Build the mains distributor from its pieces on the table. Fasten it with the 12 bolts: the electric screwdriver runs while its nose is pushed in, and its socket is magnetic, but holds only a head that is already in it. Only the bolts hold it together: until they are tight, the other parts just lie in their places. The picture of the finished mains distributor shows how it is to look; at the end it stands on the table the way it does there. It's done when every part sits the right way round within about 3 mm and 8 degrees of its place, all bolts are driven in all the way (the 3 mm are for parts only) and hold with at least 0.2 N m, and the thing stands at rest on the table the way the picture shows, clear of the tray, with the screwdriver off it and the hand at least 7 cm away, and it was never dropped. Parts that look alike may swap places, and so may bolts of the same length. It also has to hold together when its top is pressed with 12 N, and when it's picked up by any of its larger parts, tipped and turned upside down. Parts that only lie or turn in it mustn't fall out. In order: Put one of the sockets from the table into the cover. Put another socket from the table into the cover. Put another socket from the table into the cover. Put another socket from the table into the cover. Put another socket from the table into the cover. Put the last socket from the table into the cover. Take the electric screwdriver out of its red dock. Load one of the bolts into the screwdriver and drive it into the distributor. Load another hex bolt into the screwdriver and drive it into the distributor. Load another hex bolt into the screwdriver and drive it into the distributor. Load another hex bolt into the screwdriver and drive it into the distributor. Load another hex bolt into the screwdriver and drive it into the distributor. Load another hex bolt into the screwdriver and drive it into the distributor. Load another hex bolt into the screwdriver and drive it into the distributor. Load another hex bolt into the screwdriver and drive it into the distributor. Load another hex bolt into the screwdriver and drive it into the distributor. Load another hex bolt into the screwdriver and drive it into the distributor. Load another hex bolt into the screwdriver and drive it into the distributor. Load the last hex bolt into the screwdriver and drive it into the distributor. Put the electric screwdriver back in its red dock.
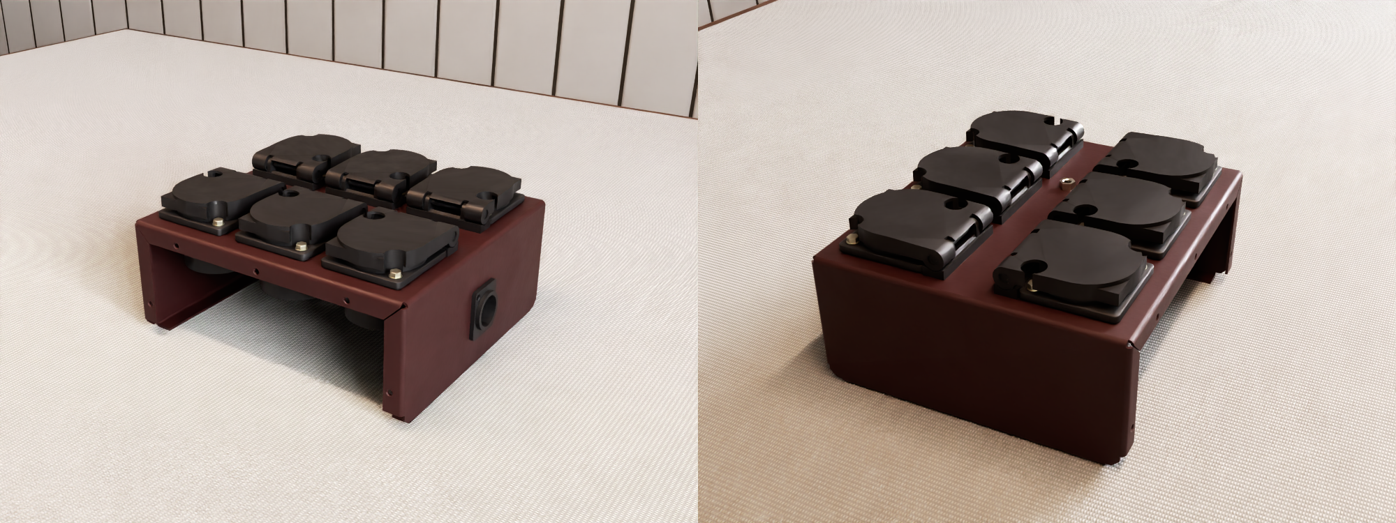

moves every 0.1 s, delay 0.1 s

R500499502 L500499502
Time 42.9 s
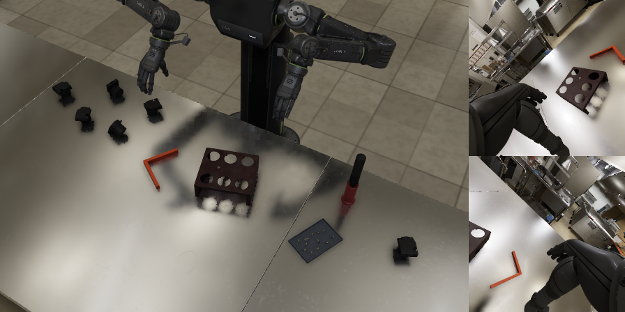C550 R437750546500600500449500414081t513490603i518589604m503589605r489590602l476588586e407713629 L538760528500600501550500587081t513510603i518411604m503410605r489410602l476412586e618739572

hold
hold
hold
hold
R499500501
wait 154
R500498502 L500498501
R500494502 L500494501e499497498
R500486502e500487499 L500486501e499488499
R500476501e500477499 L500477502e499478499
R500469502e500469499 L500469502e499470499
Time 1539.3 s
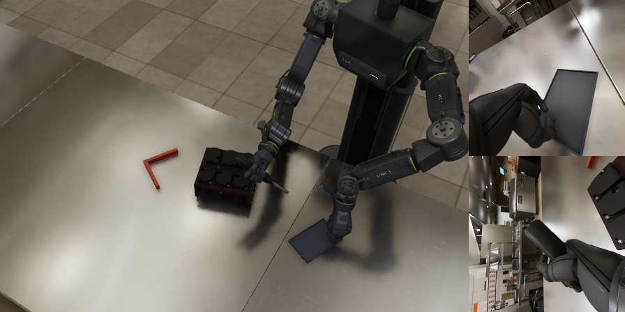C550 R514772465500470405425563480000t530553587i517530559m505529559r492526556l482525553e551791581 L575824450487597522506479598003t514472590i515449592m505464562r491466555l482467550e646736471

L500499499502525504500
L500499500500525504500
L499499500499525504500
L499499500499525503500
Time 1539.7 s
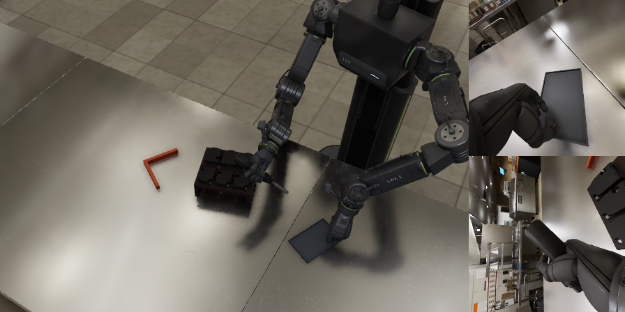C550 R514773465500470405425563480000t529553587i516530559m505529559r492526556l482525553e551791581 L574824450490595528535477591003t514472590i515449592m505464562r491466555l482467550e652738470

Rt499503498 L499499500498525503500
L499500500498525504500
L500500500498524504500e501501500
Rt499503498 L500500501498524504500
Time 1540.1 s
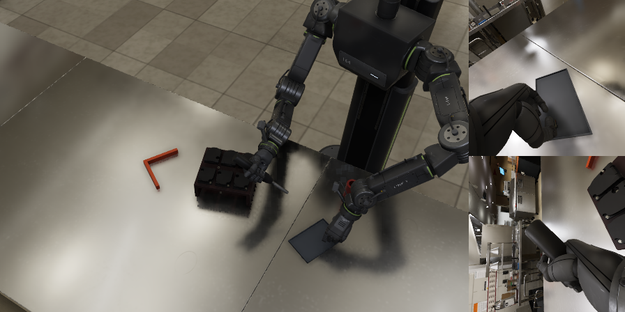C550 R514773465500470405425563480000t529553586i516530559m505529559r492526556l482525553e551791581 L574824449495596528560480577003t514472590i515449592m505464562r491466555l482467550e654738470

Rt499504498i501507488 L499500501497525503500
L499500501497525503500
L500500501497525503500
Rt499502499 L500499501498525504500
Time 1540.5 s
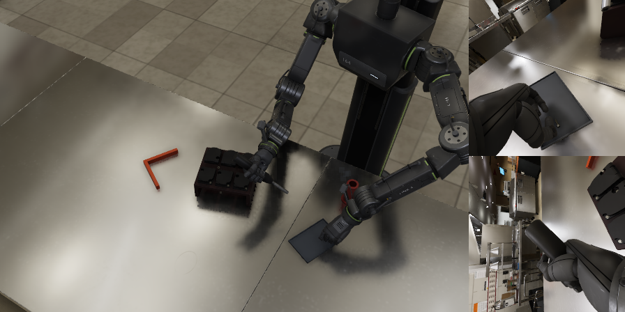C550 R514773465500470405425563480000t529554586i516530559m505529559r492526555l482525553e551791581 L574824449499596527580485558003t514472590i515449592m505464562r491466555l482467550e655740470

Rt499501499 L500500501498525504500
L499500501497525504500
L499501501497525504500
L499501502497525504500
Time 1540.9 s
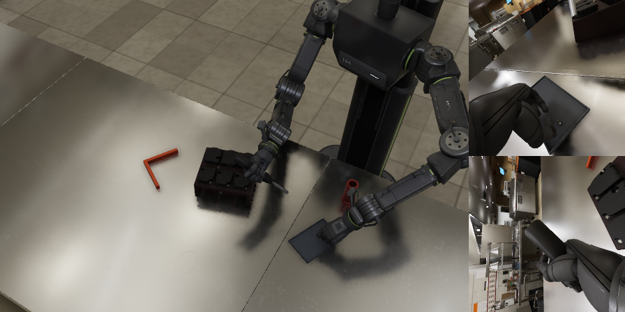C550 R514773465500470405425563480000t529553586i516530559m505529559r492526555l482525553e551791581 L574824449502597524594489533003t514472590i515449592m505464562r491466555l482467550e656746471

Rm499508489 L500501501497525503500
L499500501497525503500
Ri502508489 L500500501497525503500e483511504
L499500501498526504500
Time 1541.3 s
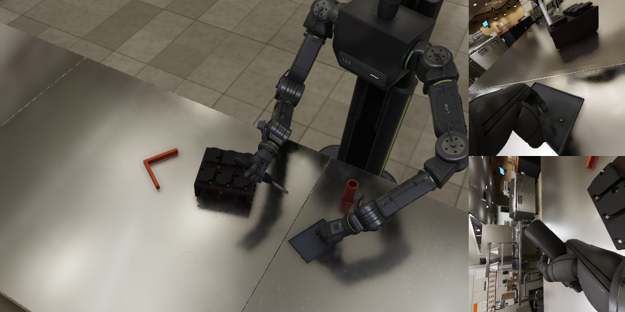C550 R514773465500470405425563480000t529553586i516530559m504529559r492525555l482525553e551791581 L574825448505598520600494505003t514472590i515449592m505464562r491466555l482467550e654751472

Rm500509490 L500500501498525504500
L499500501498525504500
L500500501497524503500
Ri501508489 L500500502497523503500
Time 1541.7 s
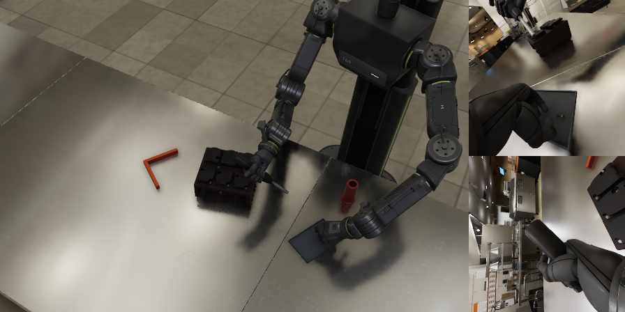C550 R514773465500470405425563480000t530553586i517530559m505529559r492525555l482525553e551790581 L573825448506598516597498476003t514472590i515449592m505464562r491466555l482467550e648755474

L500500502497521502500
L500500502498516502500
L500499502499511501500
hold
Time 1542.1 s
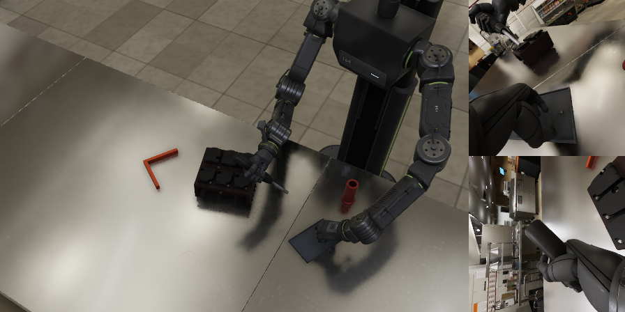C550 R514773465500470405425563480000t530553586i517530559m505529559r492525555l482525553e551790581 L573826448506599512588500453003t514472590i515449592m505464562r491466555l482467550e641757476

hold
hold
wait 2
Ri500508489
hold
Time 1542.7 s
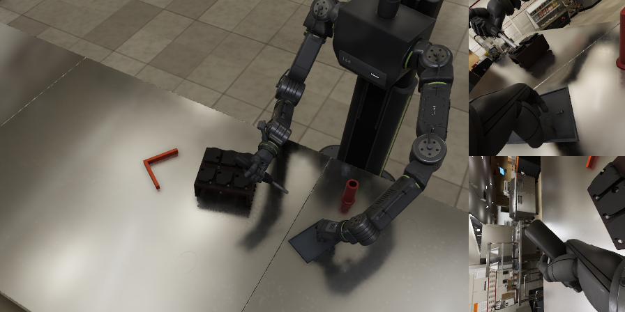C550 R514773465500470405425563480000t529553586i516530559m505529559r493525555l482525553e551790581 L573826448506599511586501449003t514472590i515449592m505464562r491466555l482467550e639757476

Rr499511487
hold
Ri501508489
Rt499503499
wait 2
Rt499502499r499512488
Rm500509491
hold
L502499504
L504500507499501500500
L506502511
Rl499510486 L506504511499502500500
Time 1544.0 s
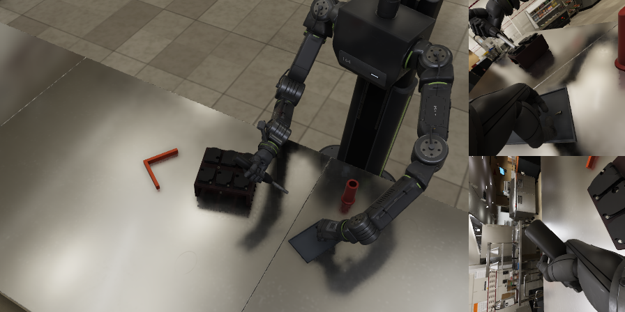C550 R513773465500470405425563480000t529553587i516530559m505529559r493525555l482525553e551790581 L574826449506599511586500449003t514472590i515449592m505464562r491466555l482467550e641757476

L505506509
Rr498511488 L503507506
Ri502508489 L502506503
L501504502
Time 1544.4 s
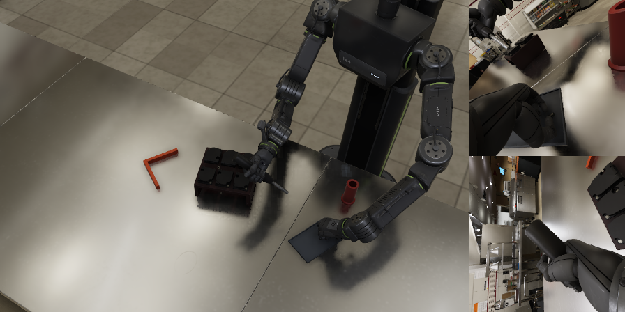C550 R514773465500470405425563480000t529553587i516530559m505529559r492525555l482525553e551790581 L575829451506599510585500447003t514472590i515449592m505464562r491466555l482467550e644758475

L501502502
Rm500509490 L500501502
L500501502
Rt499502499
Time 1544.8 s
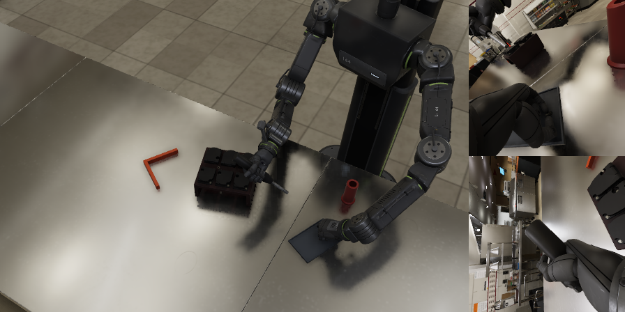C550 R514773465500470405425563480000t530553587i517530559m505529559r492525555l482525553e551790581 L575830451506599510585500447003t514472590i515449591m505464562r491466555l482467550e643759476

Ri501508489l499510485
hold
Lt500498499i500502499m500500499r500500499l500500499
Lm500500498r500500498l500500498
Rm499509490 Lm500500497r500500497
Ll500500498
Lm500500498r500499498l500500498
hold
L501500502r500499499
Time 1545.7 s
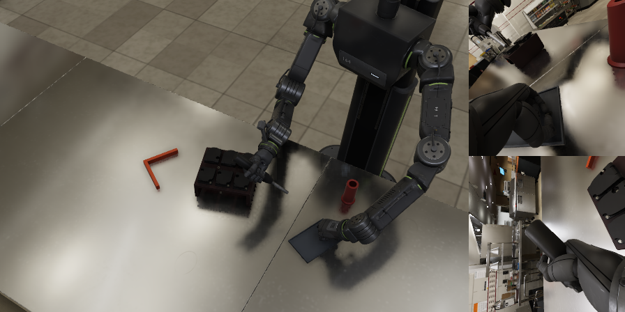C550 R514773465500470405425563480000t530553587i517530559m504529559r492525555l482525553e551790581 L575830451506599510585500447000t514470589i515451590m505464558r491465552l482467547e643759476

Rr499512489 Lt500502502i500498502m500500502r500500502l500500502
Lr500500502
L500499502
Li499498502m500500502r500500502l500500501
Lt500502502i499497502
Ri500508489m500508489 Lm500500502
Rr499511488 Lt500502501l501500501
Lt500503501
Li499498501
hold
Rt499503498i501508489 L501500502
Rm500509490 Lt500499501i500501501
Rr498511488 Lt500496500i500505500
